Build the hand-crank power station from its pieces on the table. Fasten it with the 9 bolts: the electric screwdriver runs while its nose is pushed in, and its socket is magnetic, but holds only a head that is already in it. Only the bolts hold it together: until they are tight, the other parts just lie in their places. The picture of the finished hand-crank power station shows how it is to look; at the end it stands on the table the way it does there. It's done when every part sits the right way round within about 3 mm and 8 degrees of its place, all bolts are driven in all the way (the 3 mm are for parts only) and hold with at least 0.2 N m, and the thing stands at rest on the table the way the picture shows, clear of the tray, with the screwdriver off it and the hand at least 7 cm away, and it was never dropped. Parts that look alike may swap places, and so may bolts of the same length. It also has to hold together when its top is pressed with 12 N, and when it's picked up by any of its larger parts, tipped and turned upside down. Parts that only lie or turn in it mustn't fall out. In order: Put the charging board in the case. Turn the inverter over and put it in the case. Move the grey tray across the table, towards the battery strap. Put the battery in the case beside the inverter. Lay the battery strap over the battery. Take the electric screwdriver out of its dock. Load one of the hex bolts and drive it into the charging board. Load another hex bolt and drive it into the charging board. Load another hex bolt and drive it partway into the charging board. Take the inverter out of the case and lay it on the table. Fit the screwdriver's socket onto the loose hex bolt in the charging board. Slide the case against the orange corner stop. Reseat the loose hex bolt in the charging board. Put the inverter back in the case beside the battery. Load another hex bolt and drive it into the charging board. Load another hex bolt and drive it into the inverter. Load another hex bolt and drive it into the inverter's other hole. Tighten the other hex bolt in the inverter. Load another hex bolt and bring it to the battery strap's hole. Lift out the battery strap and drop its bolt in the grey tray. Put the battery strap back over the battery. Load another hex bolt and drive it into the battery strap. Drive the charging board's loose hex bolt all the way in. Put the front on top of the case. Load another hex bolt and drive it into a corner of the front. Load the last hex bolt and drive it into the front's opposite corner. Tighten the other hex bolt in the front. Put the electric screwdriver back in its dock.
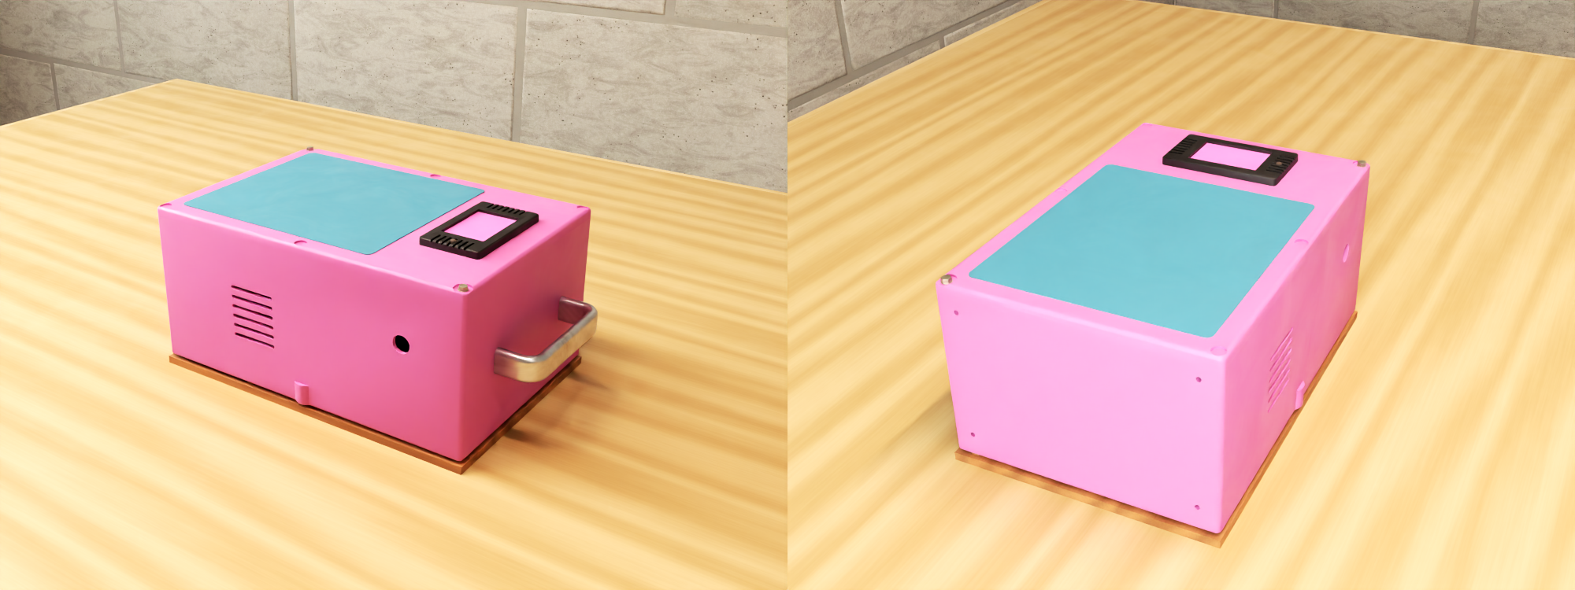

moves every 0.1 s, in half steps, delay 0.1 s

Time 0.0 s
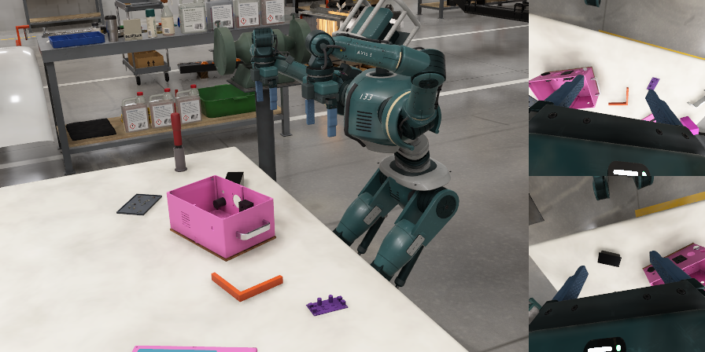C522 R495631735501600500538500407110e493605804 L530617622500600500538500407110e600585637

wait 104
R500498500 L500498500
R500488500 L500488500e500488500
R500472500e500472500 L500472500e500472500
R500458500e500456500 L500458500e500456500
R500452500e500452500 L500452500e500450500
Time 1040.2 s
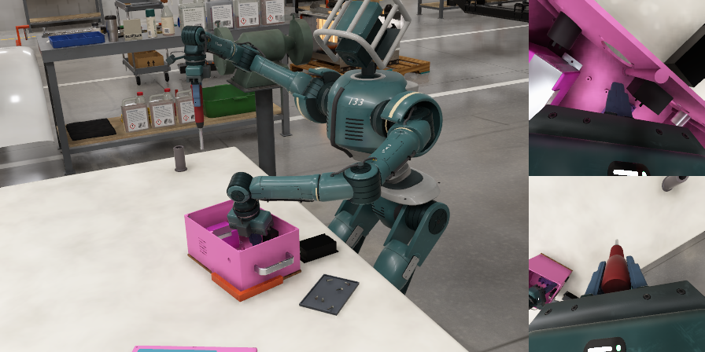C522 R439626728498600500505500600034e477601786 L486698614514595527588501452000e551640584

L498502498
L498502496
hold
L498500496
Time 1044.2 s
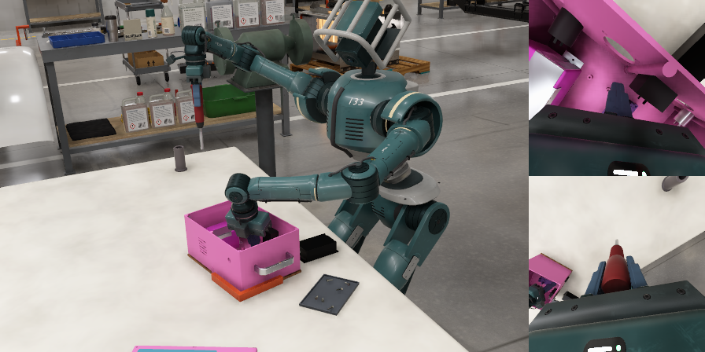C522 R439626728498600500505500600034e477601786 L485698614515595527588500452000e550640585

L498504488498498500500
hold
L496504488498498502500
hold
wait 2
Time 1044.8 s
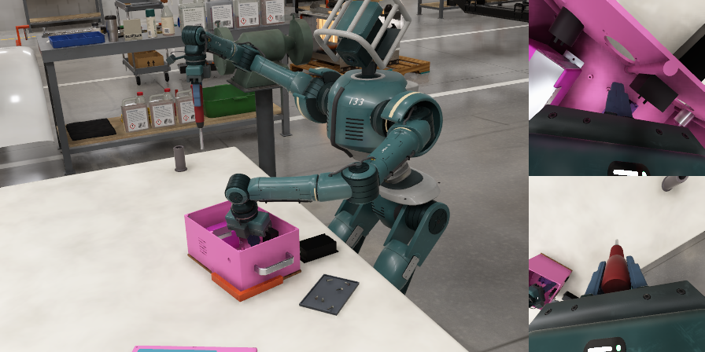C522 R439626728498600500505500600034e477601786 L484698613515595528588501452000e550640585

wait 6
L499504486
L497504484
hold
hold
L497504484
hold
hold
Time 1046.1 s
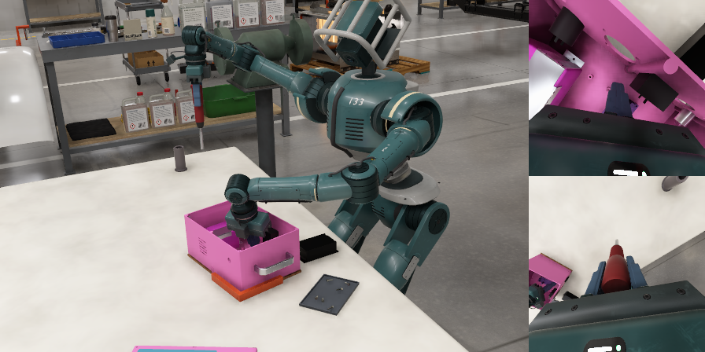C522 R439626728498600500505500600034e477601786 L484698613515595529588501452000e550640585

L497504484
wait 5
L495504482494498502500
L493506480
hold
hold
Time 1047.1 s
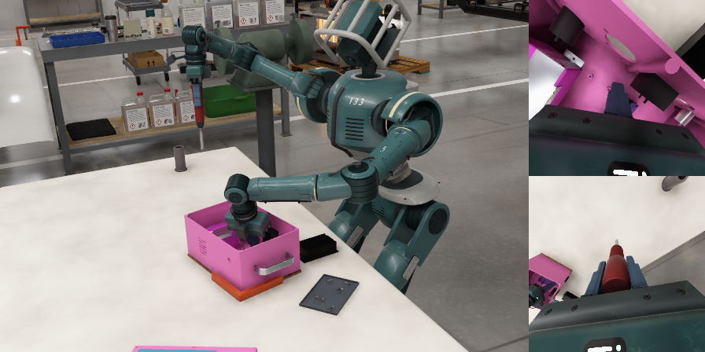C522 R439626728498600500505501600034e477601786 L484698613515595528588500452000e550640586

L495504480
hold
hold
hold
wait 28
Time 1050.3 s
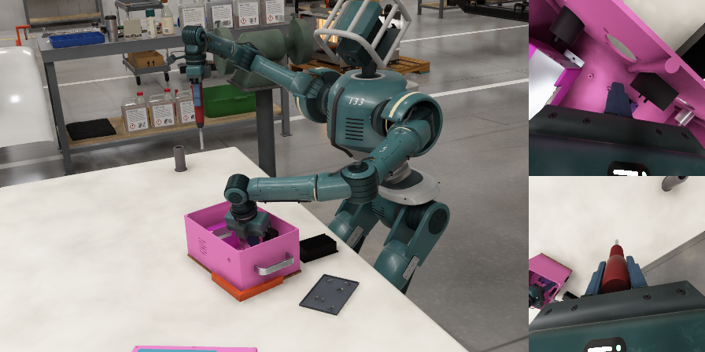C522 R439626728498600500505501600034e477601786 L484698613515595528588500452000e550640586

hold
hold
hold
L495506480
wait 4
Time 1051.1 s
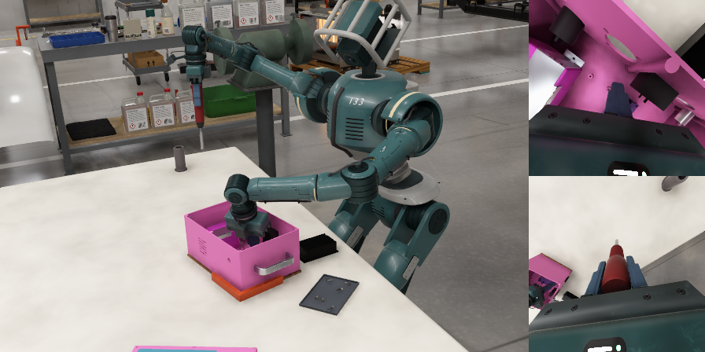C522 R439626728498600500505501600034e477601786 L484698613515595528588500452000e550640586

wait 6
L495506478
L493506476492498504500
L493506474
hold
hold
hold
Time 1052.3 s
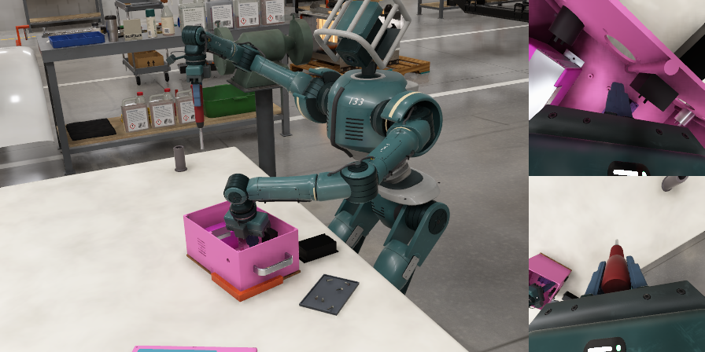C522 R439626728498600500505501600034e477601787 L484698613514595527588501452000e549640586

hold
hold
hold
hold
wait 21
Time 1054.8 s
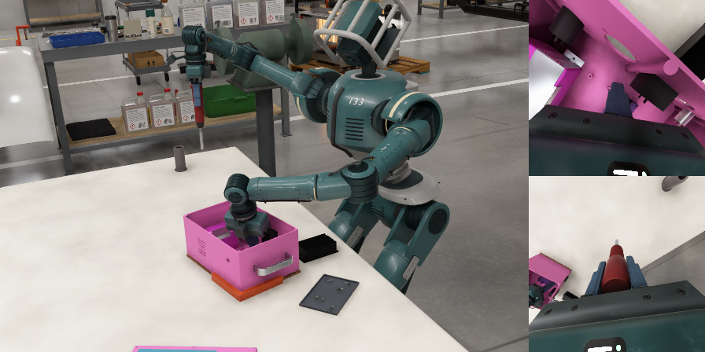C522 R439626728498600500505501600034e477601786 L484698613514595527588501452000e550640586

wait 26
L497508474
hold
hold
hold
hold
hold
hold
hold
hold
hold
hold
hold
L497508474494498500500
L497510472
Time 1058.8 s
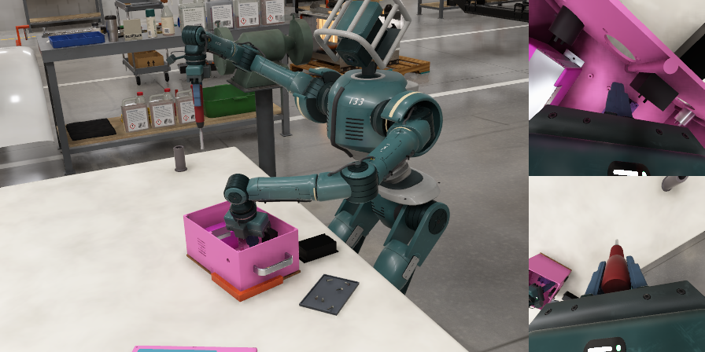C522 R439626728498600500505501600034e477601786 L484698613514595528588501452000e550640586

L495510470
hold
hold
hold
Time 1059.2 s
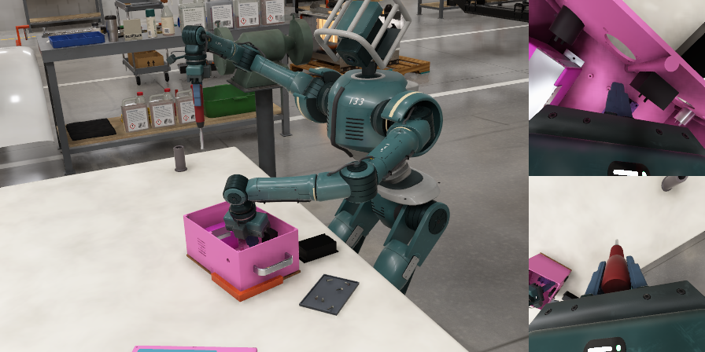C522 R439626728498600499505501600034e477601786 L484698613515595529588500452000e549640586

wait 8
L495512468492498504500
L493512468
hold
hold
hold
L495512468490496504500
hold
hold
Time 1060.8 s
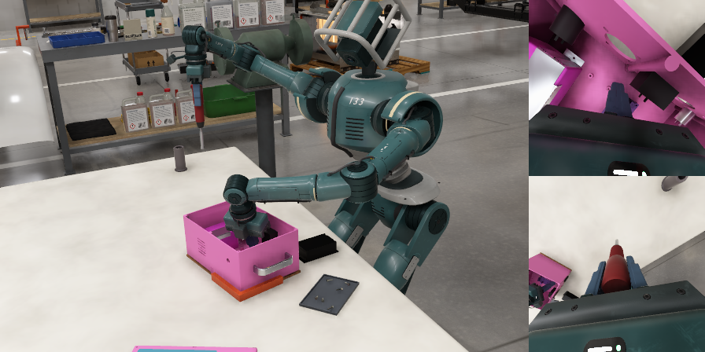C522 R439626728498600499505501600034e477601786 L483698613515595528588501452000e549640586

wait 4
L493512466
L491514464
hold
hold
hold
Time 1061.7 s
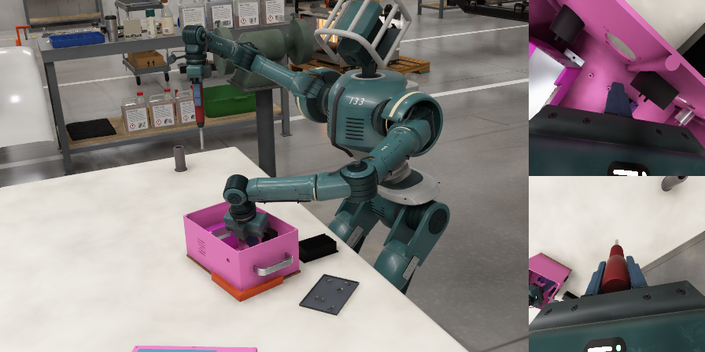C522 R439626729498600499505501600034e477601786 L483698613515595529588501452000e549640586

hold
hold
hold
hold
hold
hold
hold
hold
L491514462490498506500
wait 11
L491516460
L490516458488496504500
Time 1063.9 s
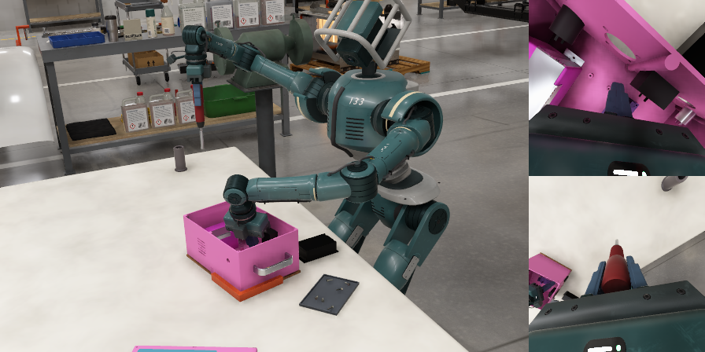C522 R439626729498600499505501600034e477601786 L483698612515595529588501452000e549640586

L490516456
hold
hold
hold
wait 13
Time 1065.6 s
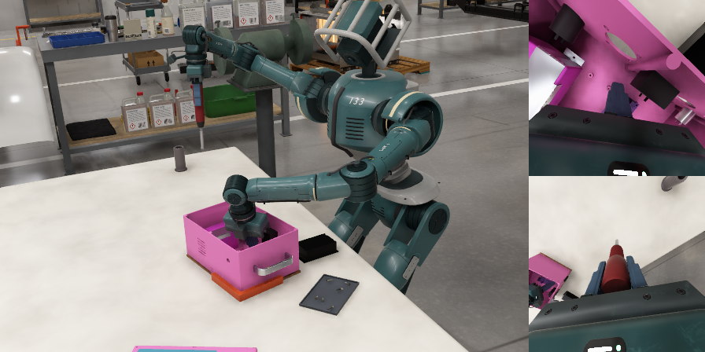C522 R439626729498600499505501600034e477601786 L483698612515595529588500452000e549640586

hold
hold
hold
hold
hold
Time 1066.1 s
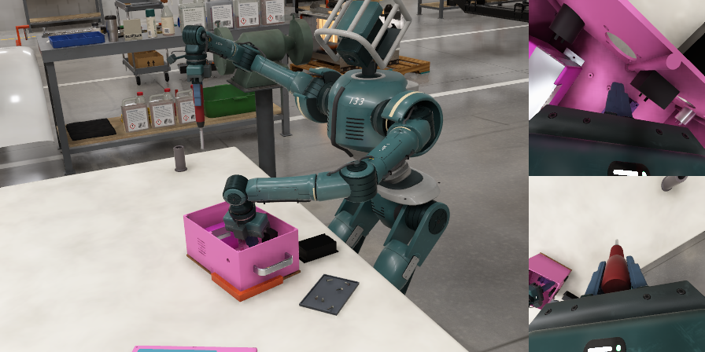C522 R439626729498600499505501600034e477601786 L483698612515595528588500452000e549640586

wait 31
L490516456
L488518454
L488518452486496505500
hold
hold
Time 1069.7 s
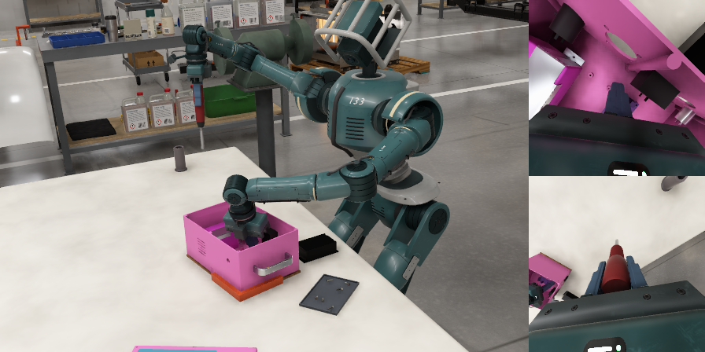C522 R439626729498600499505501600034e477601786 L483698612515595528588500452000e549640586

L488518452488498506500
hold
hold
hold
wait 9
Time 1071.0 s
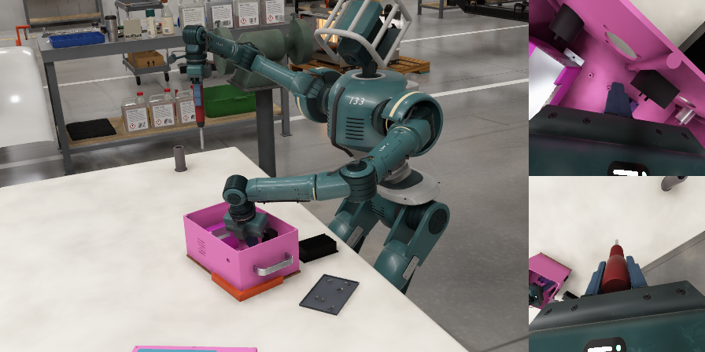C522 R439626729498600499505501600034e477601786 L483698612515595528588500452000e549640586

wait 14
L490516456488496506500
L491514462
L493512468490496506500
L495510474492498504500
L495510476
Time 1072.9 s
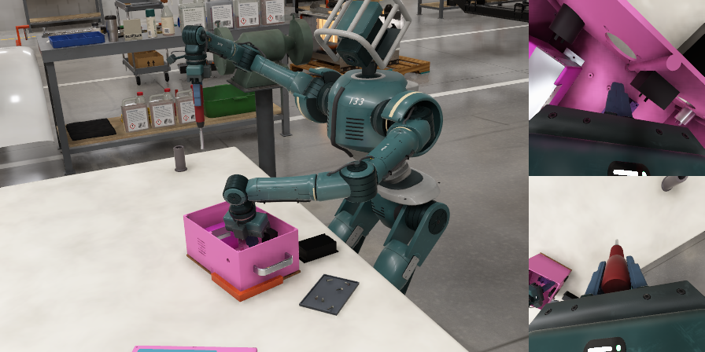C522 R439626728498600499505501600034e477601786 L483698612515595528588500453000e549640586

L495510474
hold
hold
hold
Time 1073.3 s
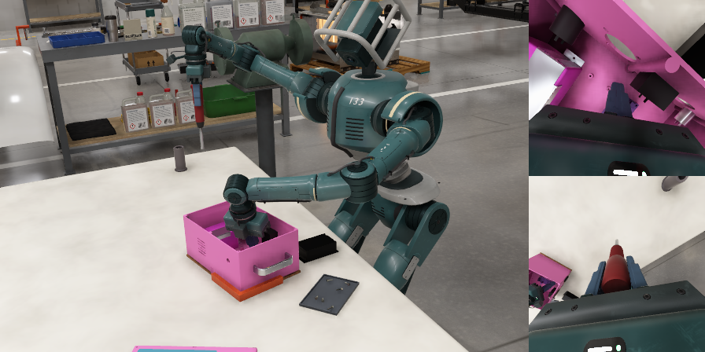C522 R439626728498600499505501600034e477601786 L483698613515595528588501452000e549640586

L495510474
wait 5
L497508480
L499506486496498502500
L500506490
L500504492
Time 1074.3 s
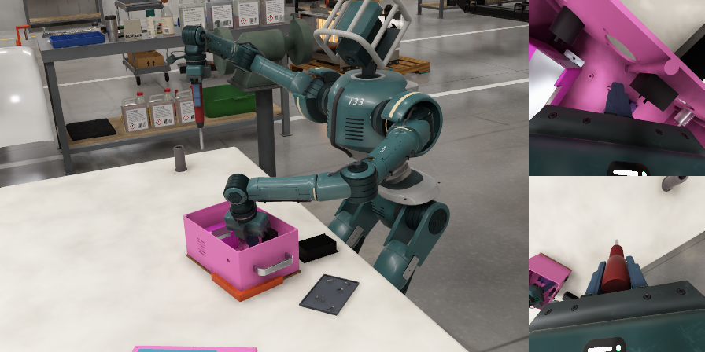C522 R439626728498600500505500600034e477601786 L484698613514595528588501453000e549640586

hold
L500504490498500502500
hold
hold
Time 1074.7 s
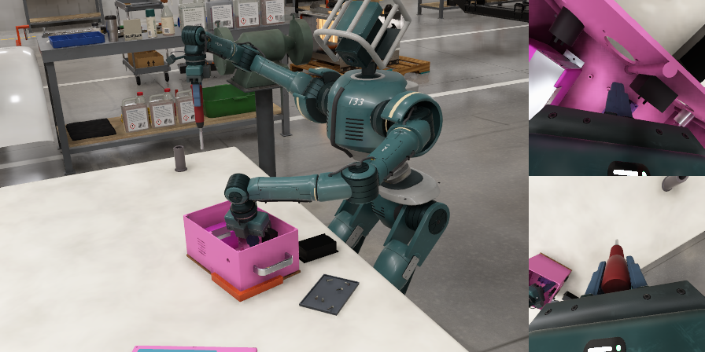C522 R439626728498600500505500600034e477601786 L484698613514595528588501453000e550640585

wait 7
L500502494498500500500
L502502496
L502500498
hold
L500500498500500500500
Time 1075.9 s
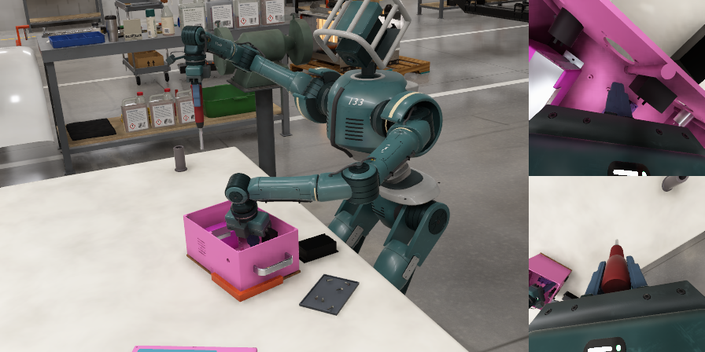C522 R439626728498600500505500600034e477601786 L484698613514595527588501452000e550640585

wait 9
L500500500
L502498504500500498500
L502498506502500498500
L502498506
hold
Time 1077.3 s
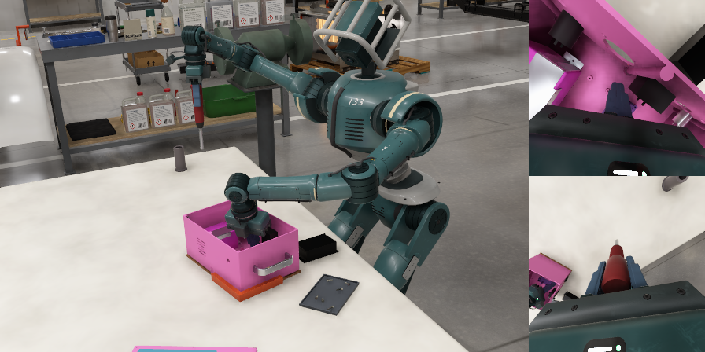C522 R439626728498600500505500600034e477601786 L484698614515595528588500453000e550640585

hold
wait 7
L500496500
L500492498
L498484496
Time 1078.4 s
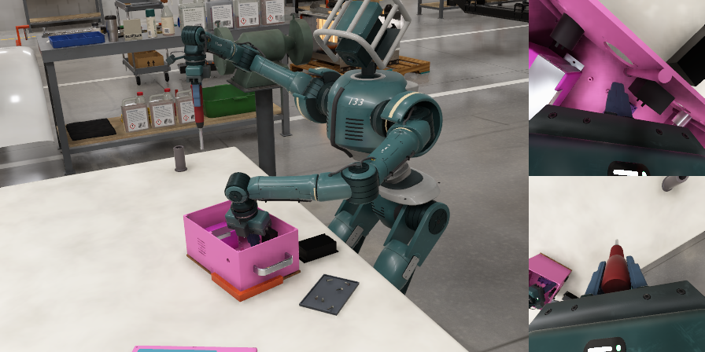C522 R439626728498600500505500600034e477601786 L484697614515595528588501452000e550640585

L498476494
L498468492
L496462490
L494462490498504502500
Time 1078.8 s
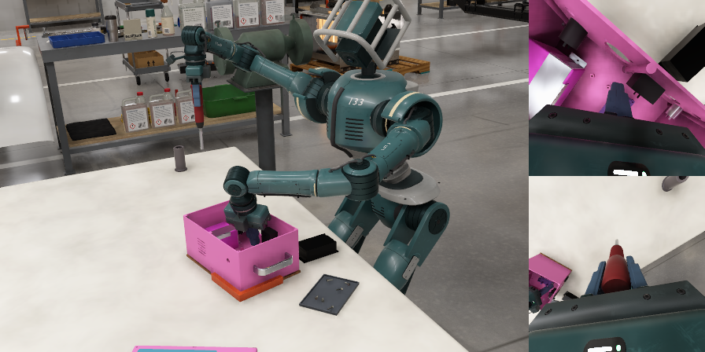C522 R439626728498600500505500600034e477601786 L484692613514595528588501453000e550638585

L494468492494508506500
L494480496490512510500
L494490500484518511500
L494500506481522513500
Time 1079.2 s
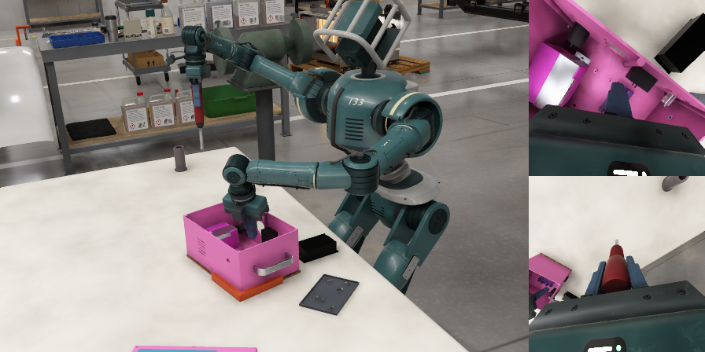C522 R439626728498600500505500600034e477601786 L483686611511597522585502447000e550634584

L494504508479524515500
L494506506479522515500
L494504506483520513500
L498504506488514510500
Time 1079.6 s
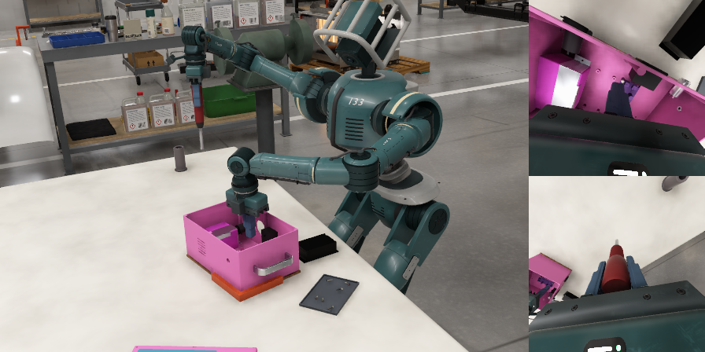C522 R439626728498600500505500600034e477601786 L481687613503600506574502433000e550632584

L498502504492510506500
hold
hold
hold
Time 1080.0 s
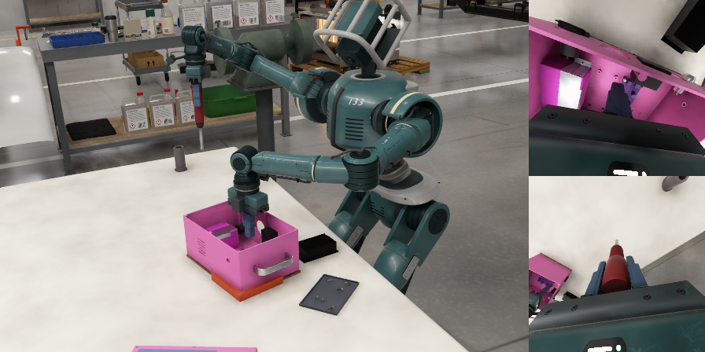C522 R439626728498600500505500600034e477601786 L481687613500600501570501429000e550632584

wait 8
L500500500500500502500
hold
hold
hold
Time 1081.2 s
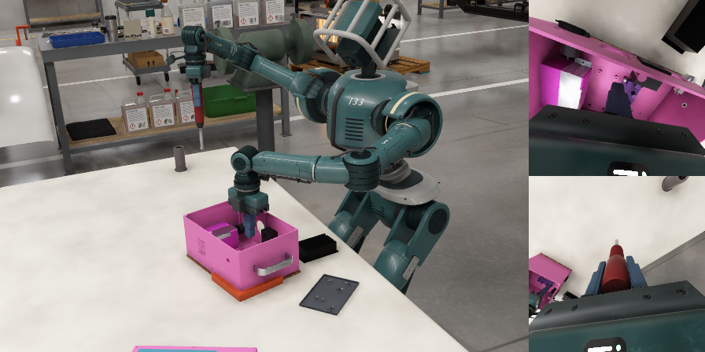C522 R439626728498600500505500600034e477601786 L481687613499600501570501429000e550632584

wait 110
R502498494500496500500 L502496500
R507498480500490498500 L502490500
R514498458498482498500 L500476500
R520500435496470496500 L500460500
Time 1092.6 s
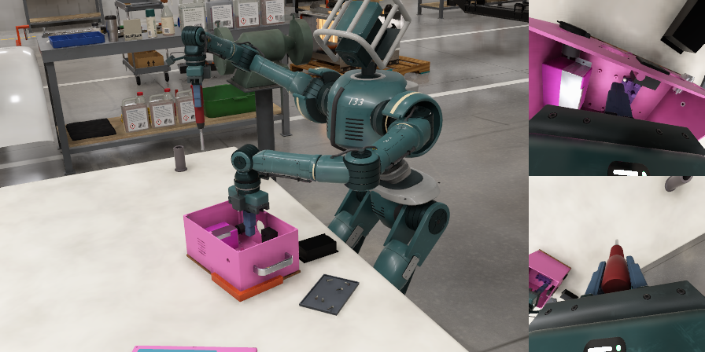C522 R440626725499600500500500600034e477601785 L481686613499600501570501429000e551631584

R527502417494460496500 L500440502
R527502407494454496500 L500426502
R530504401492452496500 L496420506502496498518
R532504401492454496500e480482437 L492424510508490498500
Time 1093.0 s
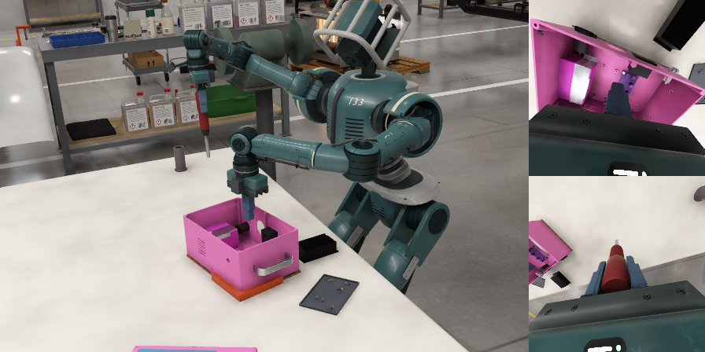C522 R445627707503600496471505596034e472598776 L481672614499600501570501429000e550626584

R532504399490452496500 L487434522518480497500
R528506399490452496500 L483448531526468495500
R528508401490454498500 L476464541532458493500
R528506403490454498500 L472474549538454491500
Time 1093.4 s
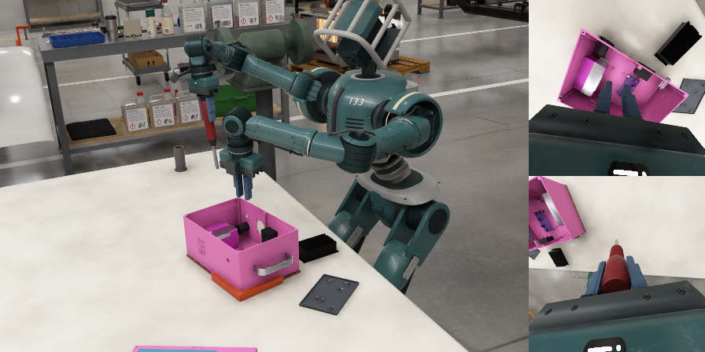C522 R452629686509599492440512579034e468595762 L478659619501599516582509443018e547621586

R532502405490454498500 L472478553543452486500
R529502411490456498500e497496430 L470480553543452482500
R523502429490466500500 L470480553543452480500
R514500452492476500500 L470480551541454475500
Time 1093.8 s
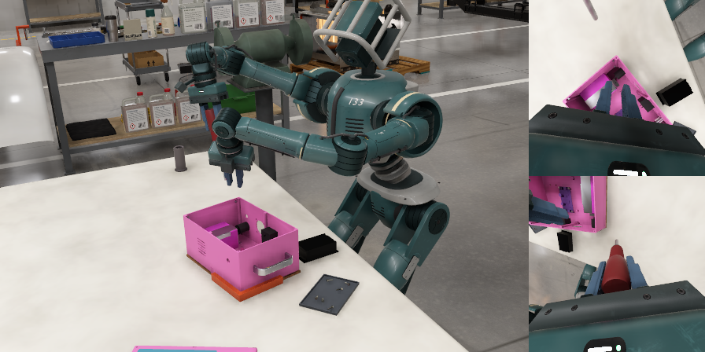C522 R458630666514598488418518555034e466595746 L471655630500589545597510479018e543624590

R507498472494486500500 L470480549539458473500
L470480543537464473500
L479484533531472477500
R500498502 L485488523521482485500
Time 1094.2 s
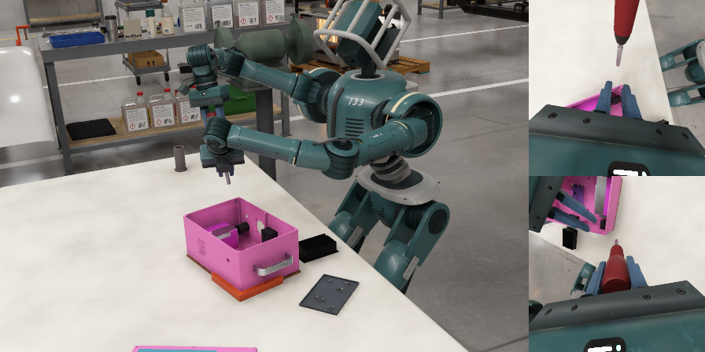C522 R459630661515598486414520547034e466595740 L465650639500573568599492509018e538627595

L491492514510490492500
hold
hold
L500500500500500500500
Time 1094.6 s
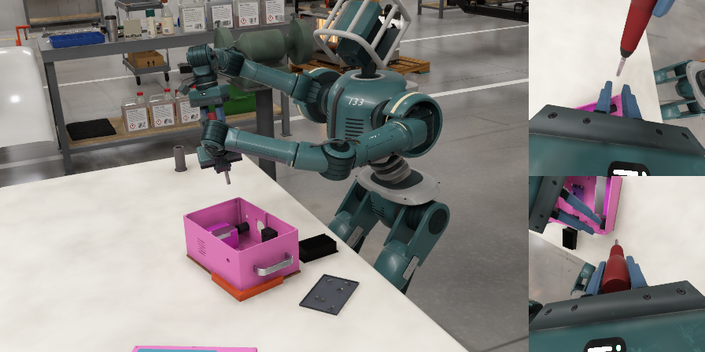C522 R459630661515598486414519547034e466595741 L463649642499568573598486514018e537629596

hold
L500500500
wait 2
B500502500
B501507500
B502513500
B503518499
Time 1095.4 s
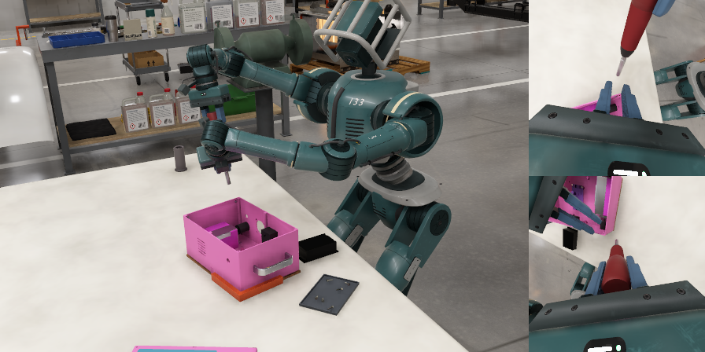C522 R460630661515598486414520547034e466595740 L464649641499568573598486514018e537629595

B504523499
B505528499
B505531500
B506534499
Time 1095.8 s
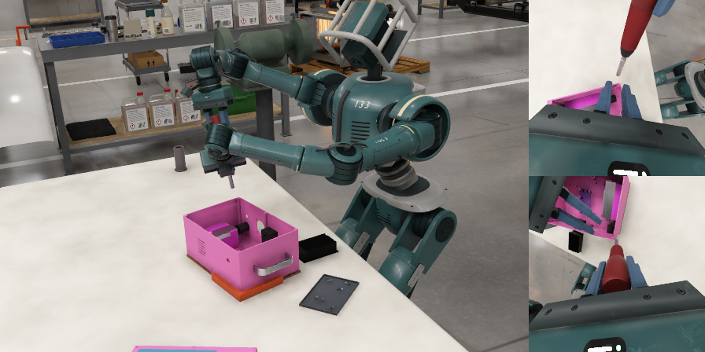C522 R463630652515598486414520547034e470595731 L467649632499568573598486514018e540629587

B506536499
B506537499
B506537499
B506536499
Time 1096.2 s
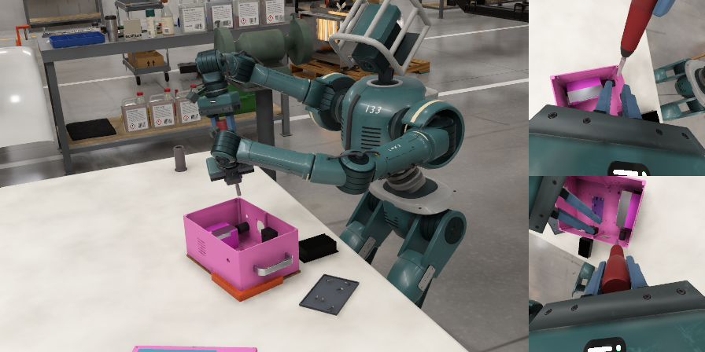C522 R469630638515598486414520547034e476595717 L473649618499568573598486514018e546629573

R500498500 B506533499
B505531499
B505528499
B504524500
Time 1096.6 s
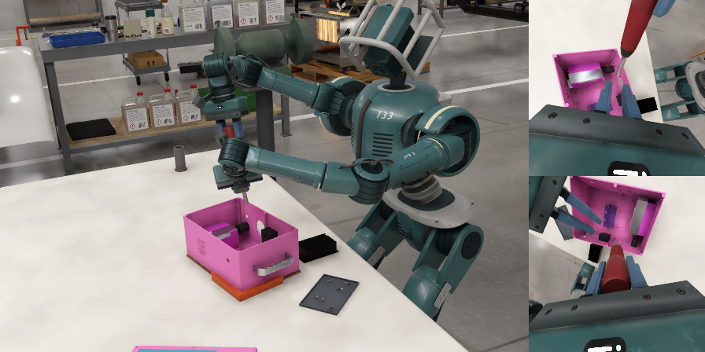C522 R474630624514598486414519548034e481595704 L478649605499568573598486514018e551629559

B503519500
B502513500
B501508500
hold
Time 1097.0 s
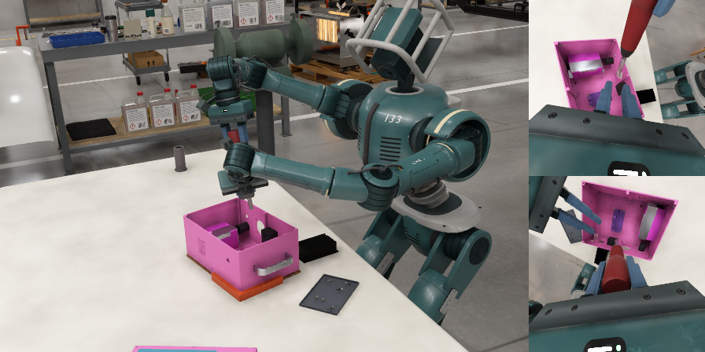C522 R477630616514598486414519548034e484595696 L481649597499568573598486513018e554629551

hold
hold
hold
hold
